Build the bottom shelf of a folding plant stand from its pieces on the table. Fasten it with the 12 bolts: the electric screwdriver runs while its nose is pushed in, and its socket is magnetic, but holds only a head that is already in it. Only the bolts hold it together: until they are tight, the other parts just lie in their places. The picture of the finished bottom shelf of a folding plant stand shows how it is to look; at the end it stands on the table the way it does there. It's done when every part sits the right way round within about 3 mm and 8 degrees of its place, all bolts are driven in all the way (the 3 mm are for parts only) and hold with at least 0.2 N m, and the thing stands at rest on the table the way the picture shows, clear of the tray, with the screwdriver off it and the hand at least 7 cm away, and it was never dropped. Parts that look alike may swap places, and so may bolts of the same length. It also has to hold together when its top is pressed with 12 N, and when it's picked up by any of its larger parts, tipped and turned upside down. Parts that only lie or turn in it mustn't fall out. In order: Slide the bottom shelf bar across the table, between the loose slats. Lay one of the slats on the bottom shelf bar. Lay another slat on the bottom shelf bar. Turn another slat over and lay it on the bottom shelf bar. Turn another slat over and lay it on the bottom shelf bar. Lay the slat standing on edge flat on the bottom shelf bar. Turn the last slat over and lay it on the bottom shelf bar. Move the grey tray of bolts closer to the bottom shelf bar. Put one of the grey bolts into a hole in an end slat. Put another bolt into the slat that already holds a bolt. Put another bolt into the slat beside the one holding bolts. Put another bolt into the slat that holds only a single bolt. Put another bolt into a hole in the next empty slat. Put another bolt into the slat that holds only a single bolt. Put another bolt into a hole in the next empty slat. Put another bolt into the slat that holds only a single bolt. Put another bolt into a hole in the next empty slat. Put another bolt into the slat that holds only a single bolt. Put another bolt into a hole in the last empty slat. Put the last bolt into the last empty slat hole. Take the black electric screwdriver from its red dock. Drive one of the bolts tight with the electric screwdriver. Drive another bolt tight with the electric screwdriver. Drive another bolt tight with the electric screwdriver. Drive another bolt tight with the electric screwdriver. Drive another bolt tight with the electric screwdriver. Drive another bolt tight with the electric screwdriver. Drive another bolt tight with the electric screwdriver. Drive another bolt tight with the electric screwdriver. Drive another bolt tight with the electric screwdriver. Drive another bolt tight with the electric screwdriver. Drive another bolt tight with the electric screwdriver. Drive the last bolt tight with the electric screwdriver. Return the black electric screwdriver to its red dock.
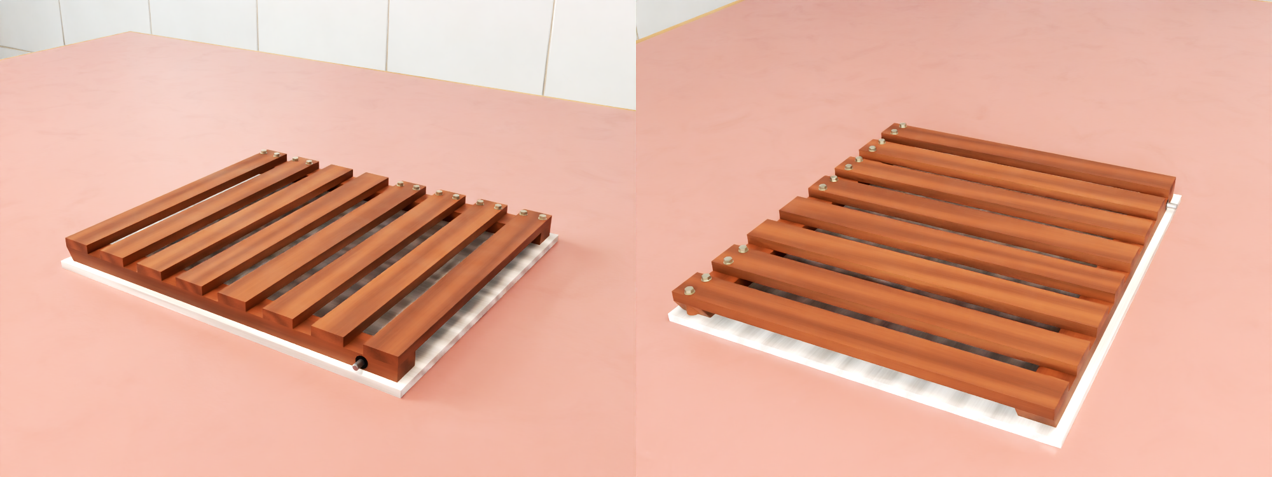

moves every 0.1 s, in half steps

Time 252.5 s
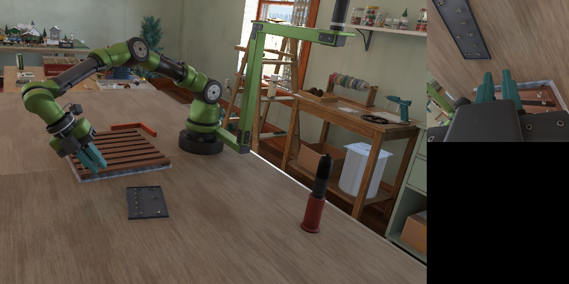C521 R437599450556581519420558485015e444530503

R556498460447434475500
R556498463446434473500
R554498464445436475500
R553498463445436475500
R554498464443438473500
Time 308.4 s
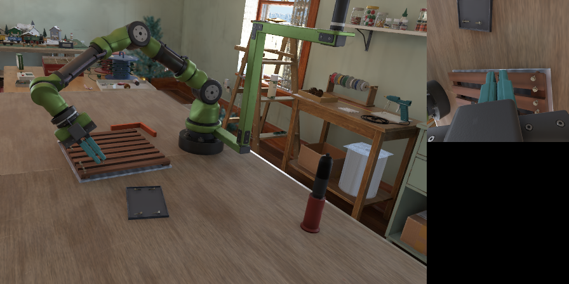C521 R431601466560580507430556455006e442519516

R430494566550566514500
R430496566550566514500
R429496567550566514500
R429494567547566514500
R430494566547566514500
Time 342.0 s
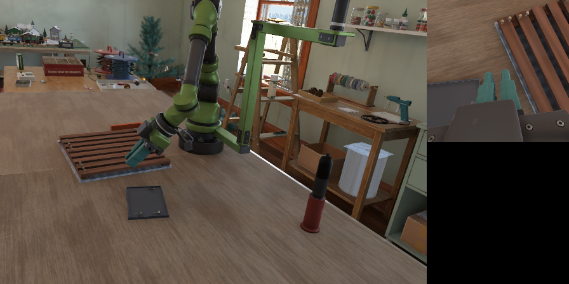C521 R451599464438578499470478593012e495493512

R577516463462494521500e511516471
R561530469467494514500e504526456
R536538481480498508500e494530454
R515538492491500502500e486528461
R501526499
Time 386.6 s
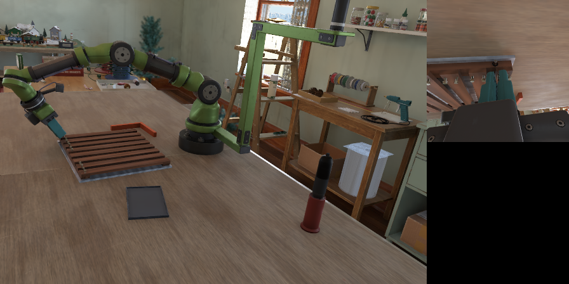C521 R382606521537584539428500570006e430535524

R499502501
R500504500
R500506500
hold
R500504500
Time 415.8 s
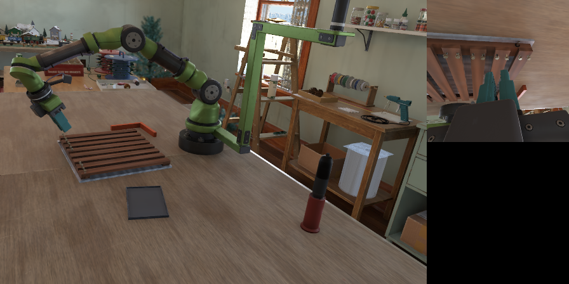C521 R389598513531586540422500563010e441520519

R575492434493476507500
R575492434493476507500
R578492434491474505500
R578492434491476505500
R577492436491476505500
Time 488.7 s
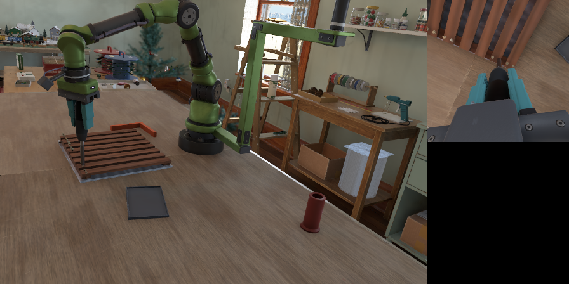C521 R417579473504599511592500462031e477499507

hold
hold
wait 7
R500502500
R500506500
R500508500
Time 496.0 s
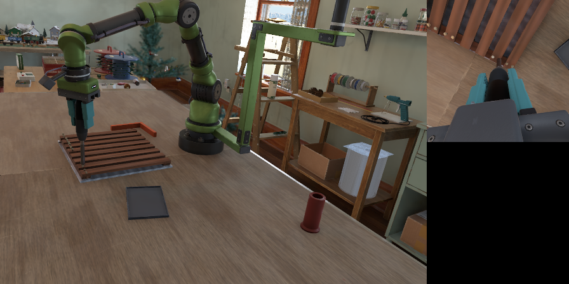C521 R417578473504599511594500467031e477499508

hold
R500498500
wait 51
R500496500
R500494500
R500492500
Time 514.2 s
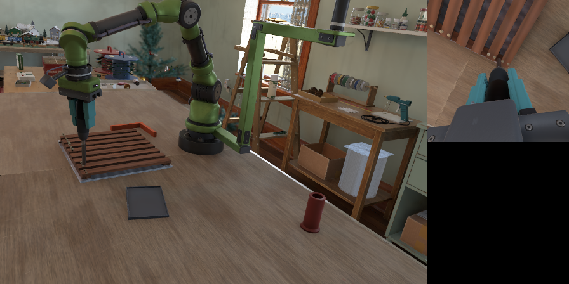C521 R419577470504599511594500467031e478499507

R497500503
R494500508
R492498512
R492498512
R494500508
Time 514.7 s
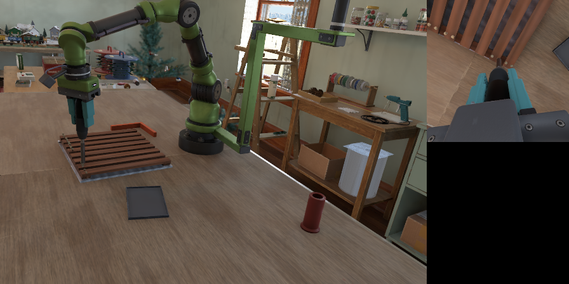C521 R417577472504599511594500467031e477499508

R497504503
R500506500
R500506500
R500504500
R500504500
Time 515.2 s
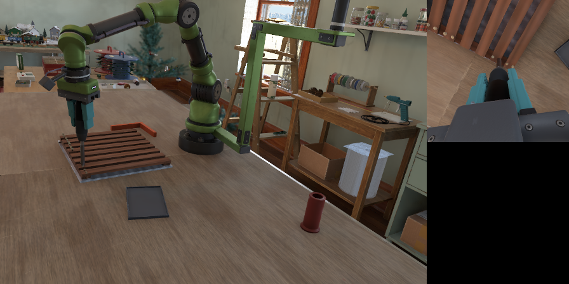C521 R417579473504599511594500467031e477499508

hold
hold
hold
hold
hold
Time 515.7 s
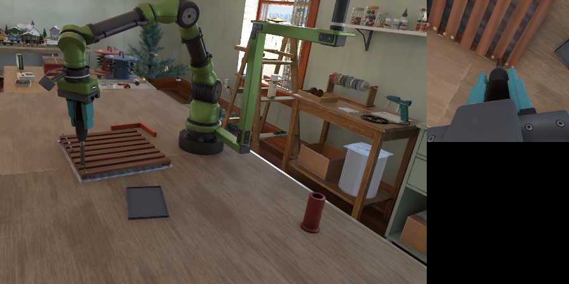C521 R417579473504599511594500467031e477499507

hold
hold
hold
hold
hold
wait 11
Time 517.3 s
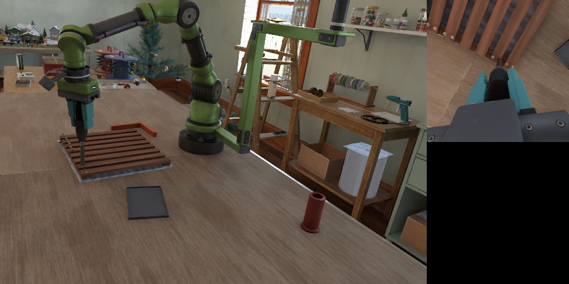C521 R417579473504599511594500467031e477499507

hold
hold
hold
hold
hold
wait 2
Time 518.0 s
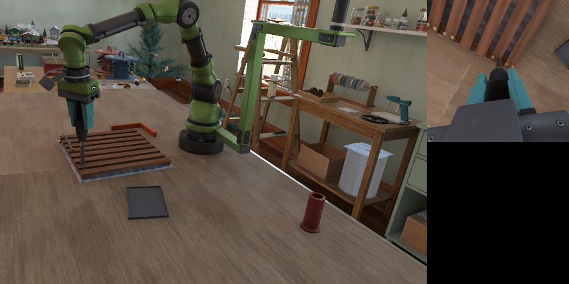C521 R417579473504599511594500467031e477499507

hold
hold
hold
hold
hold
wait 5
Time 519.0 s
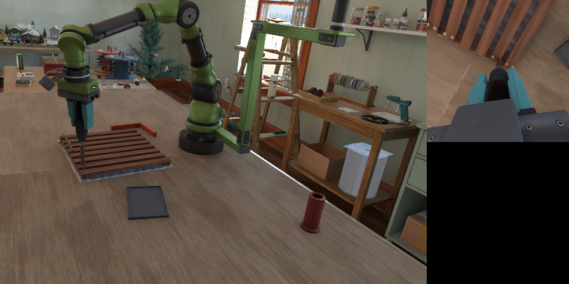C521 R417579473504599511594500467031e477499507

hold
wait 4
R500500500500490500500
R499500501500478500500
R497500500500472500500
R497500500500472500500
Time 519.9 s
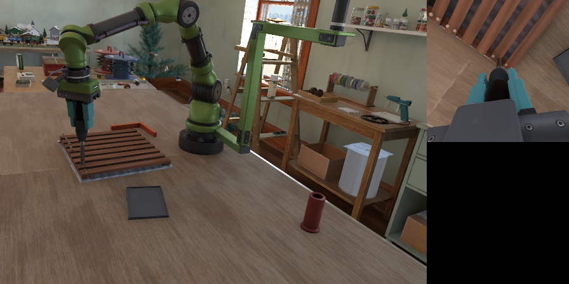C521 R417579473502599512598500482031e477499508

R497500500500472500500
R497500500500472500500
R497500500501472501500
R497500500500474500500
R497500500499474501500
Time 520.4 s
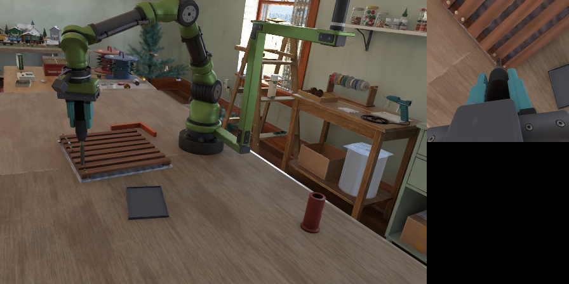C521 R416579473500599512600499508031e476498509

R497500500500474503500
R497500500500482503500
R497500500
hold
hold
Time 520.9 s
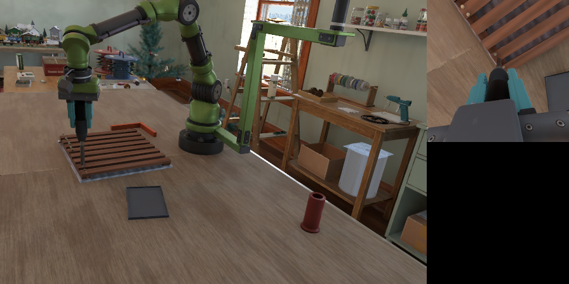C521 R416579473498599512598499519031e476497510

hold
hold
hold
hold
hold
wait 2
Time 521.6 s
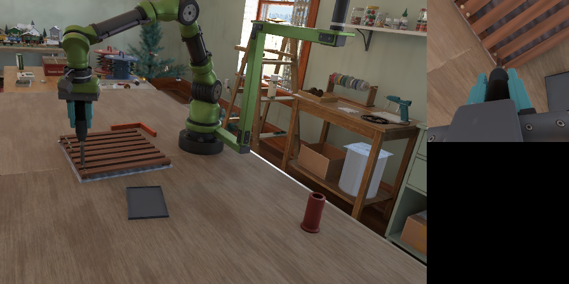C521 R416579473498599512598499518031e476498510

hold
hold
hold
hold
hold
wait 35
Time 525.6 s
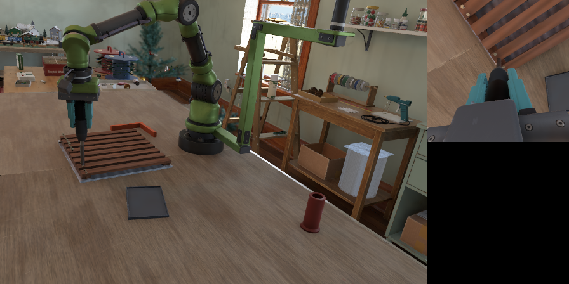C521 R416579473498599512598500518031e476498510

hold
hold
hold
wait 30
R499500499499492501500
R497500500499478501500
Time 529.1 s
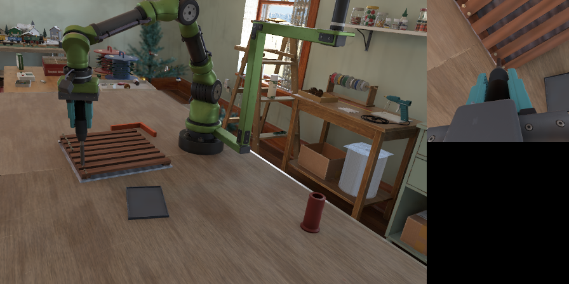C521 R416579473498599512597499523031e476497510

R499500499500466503500
R497500497500462503500
R496500498500460500500
R496500498499460501500
R499500499499462501500
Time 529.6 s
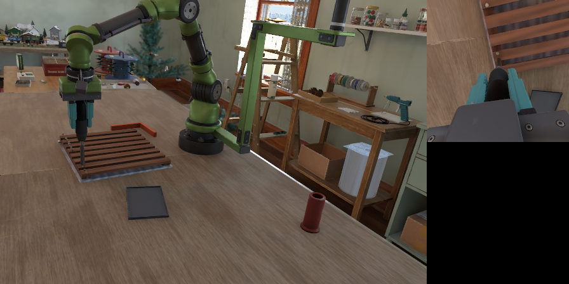C521 R416579472494599510583499556031e476496512

R497500497499462501500
R497500497499462501500
R497500497499462501500
R497500497499462501500
R497500497499460501500
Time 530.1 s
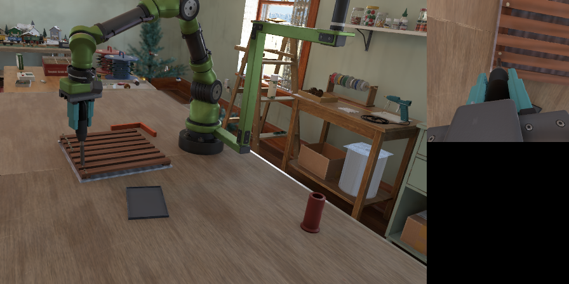C521 R415579472491599507558499582031e476495515

R499500499499460501500
R499500499499462501500
R497500497499462501500
R497500497499462501500
R497500497499462501500
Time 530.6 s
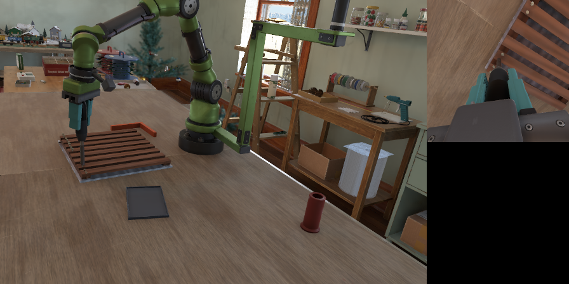C521 R415579472489599503525499597031e476494518

R497500497499462501500
R497500497499462501500
R499500496497462503500
R499500496497462503500
R499500496499460501500
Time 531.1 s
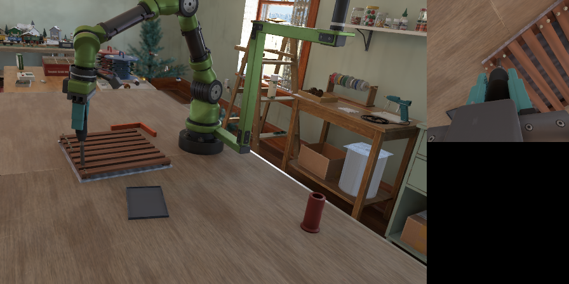C521 R415579471489599499488500599031e475493520

R499500496499460501500
R500500497497462503500
R500500497497462503500
R499500496499462501500
R499500496499462501500
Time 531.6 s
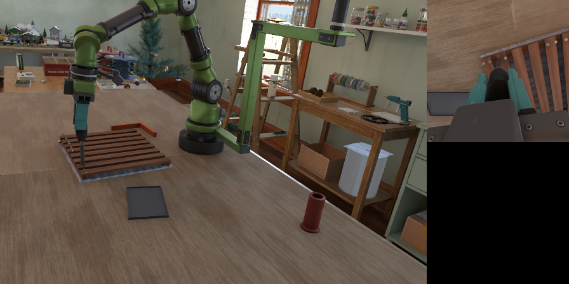C521 R415579471490599495453500588031e474492522

R499500496497462500500
R499500496497462500500
R499500496499462501500
R502500496497462503500
R500500497497462503500
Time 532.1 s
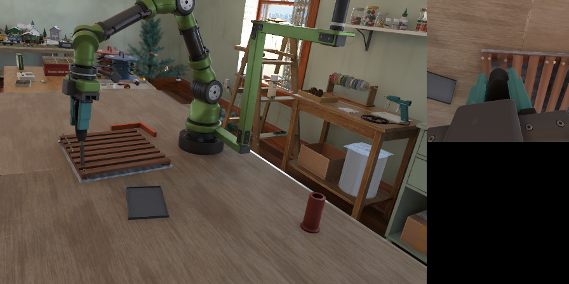C521 R416579471493599492425500566031e472492524

R500500497497460500500
R499500496497460500500
R502500496499462501500
R502500496499462501500
R500500497497462500500
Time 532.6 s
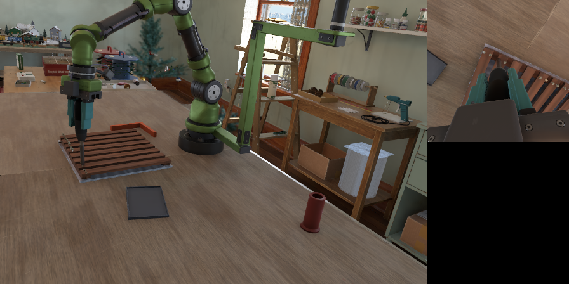C521 R416579470497599490406501534031e470493525

R500500497497462500500
R502500496497462503500
R502500496497462503500
R500500497497462500500
R500500497497462500500
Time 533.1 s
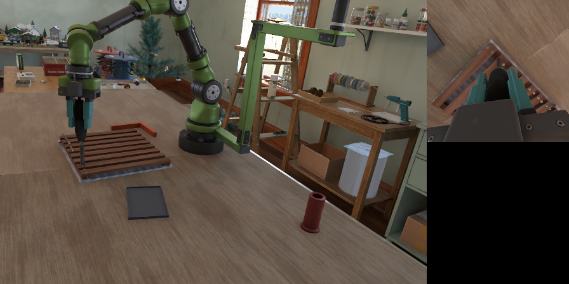C521 R416579470502599489400501499031e468494527

R503500497496462501500
R503500497497460503500
R502500496497460500500
R500500497497462500500
R501500499497462500500
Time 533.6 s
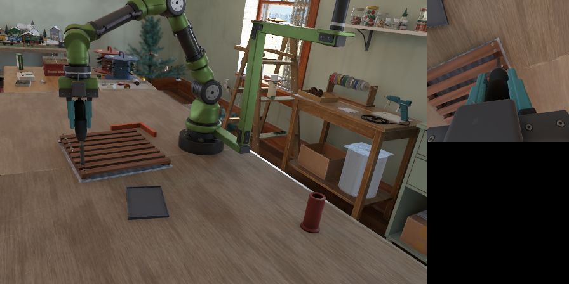C521 R417579470505599490407501463031e465495527

R501500499497462500500
R501500499497462500500
R501500499497462500500
R501500499497462500500
R501500499499462501500
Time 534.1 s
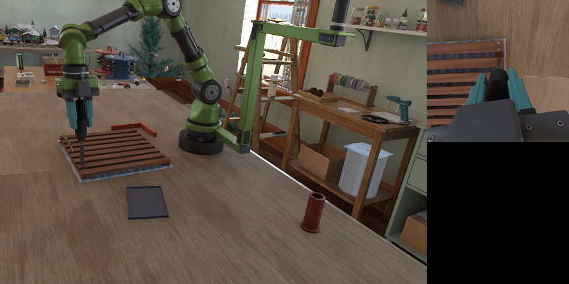C521 R417579470509599492426502432031e463496528

R501500499499462501500
R501500499497462500500
R501500499497462500500
R501500499497460500500
R501500499497460500500
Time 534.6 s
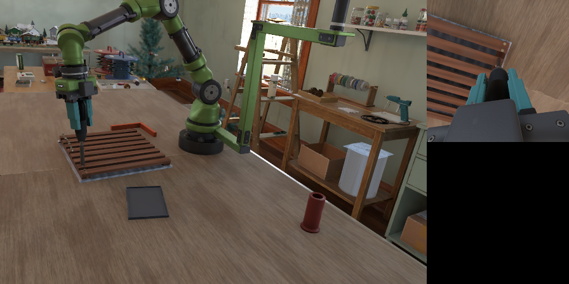C521 R417579471511599496456502410031e460497528

R501500499497462500500
R500500500497462500500
R500500500497462500500
R500500500497462500500
R500500500497462500500
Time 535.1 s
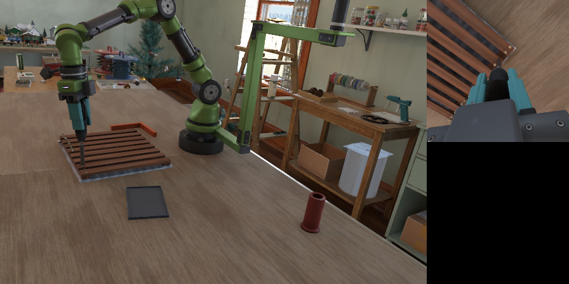C521 R417579471512599500487501401031e458498528

R501500499497468500500
hold
hold
R501500499497500500500
hold
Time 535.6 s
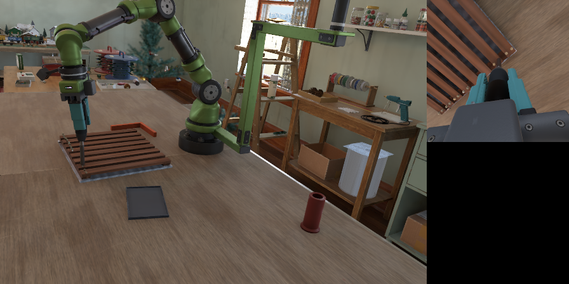C521 R418579471512599501502501400031e458499528

hold
R500500497
hold
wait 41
R500500500497504500500
R500498500497508500500
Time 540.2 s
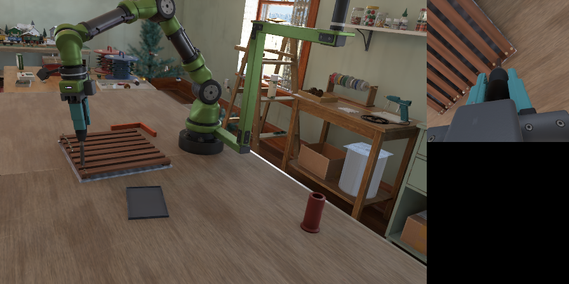C521 R418579471512599501500501400031e458499528

R500496500
R500494500500504500500
R500490500
R500486500
R500488500
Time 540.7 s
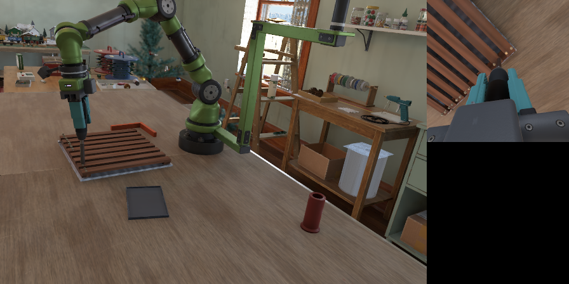C521 R418578471512599500498501400031e458498528

hold
hold
hold
hold
hold
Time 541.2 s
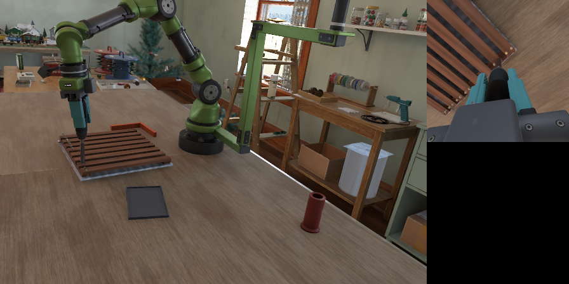C521 R418578471512599500497501400031e458498528

hold
hold
hold
hold
hold
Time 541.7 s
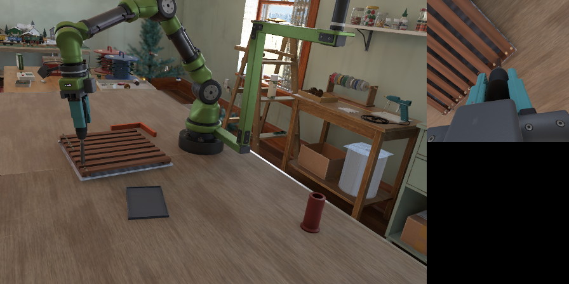C521 R418578471512599500497501400031e458498528

hold
hold
hold
hold
hold
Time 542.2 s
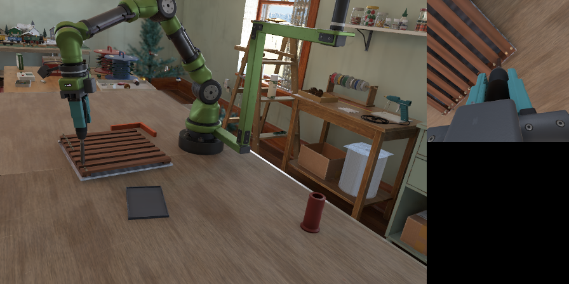C521 R418578471512599500497501400031e458498528

hold
hold
hold
hold
hold
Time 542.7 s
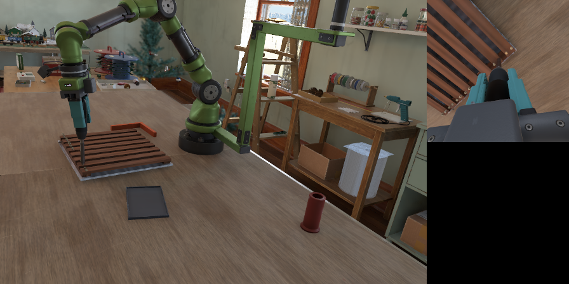C521 R418578471512599500497501400031e458498528

hold
hold
hold
hold
hold
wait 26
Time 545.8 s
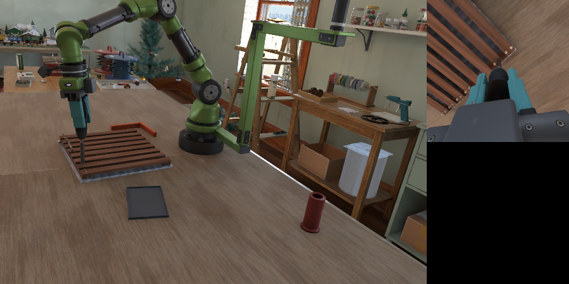C521 R418577471512599500497501400031e459498528

hold
hold
hold
hold
R500502500
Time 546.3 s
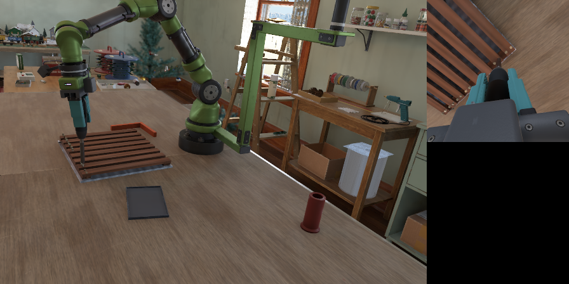C521 R418577471512599500497501400031e459498528

R500504500
R500504500
R500502500
R500502500
R500504500
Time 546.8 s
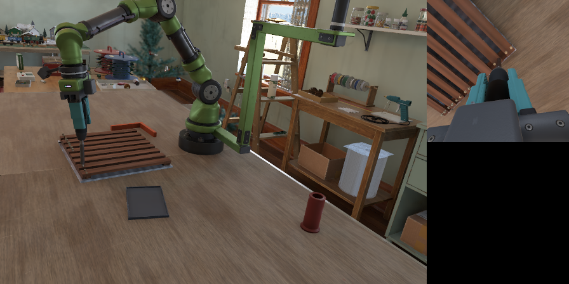C521 R418578471512599500497501400031e458498528

hold
hold
R500504500
hold
hold
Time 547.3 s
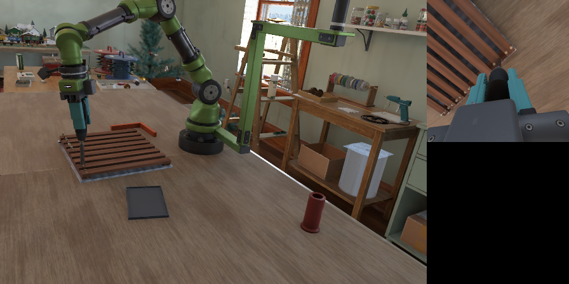C521 R418579471512599500497501400031e458498528

hold
hold
hold
hold
hold
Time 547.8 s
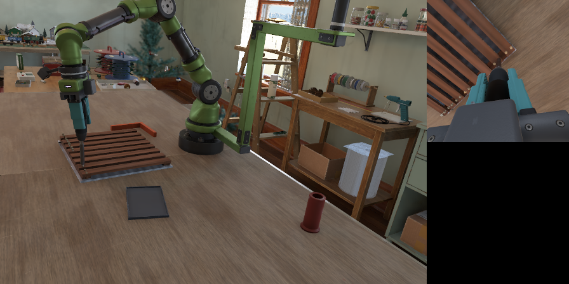C521 R418579471512599500497501400031e458498528

hold
hold
hold
hold
hold
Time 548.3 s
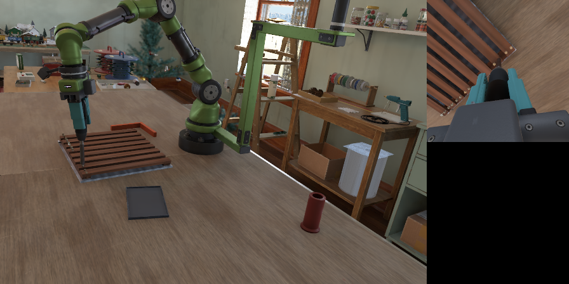C521 R418579471512599500497501400031e458498528

hold
hold
hold
hold
hold
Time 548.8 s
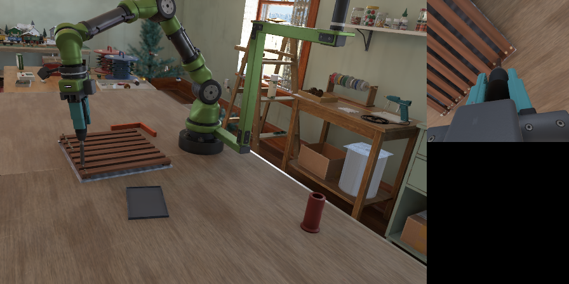C521 R418579471512599500497501400031e458498528

hold
hold
hold
hold
hold
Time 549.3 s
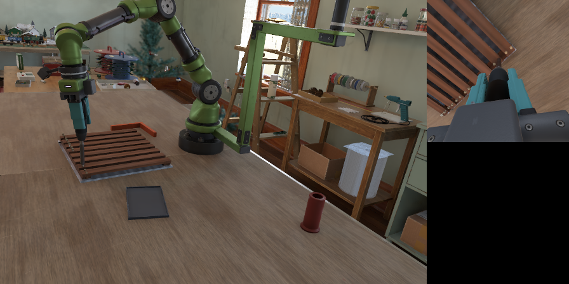C521 R418579471512599500497501400031e458498528

hold
hold
hold
hold
hold
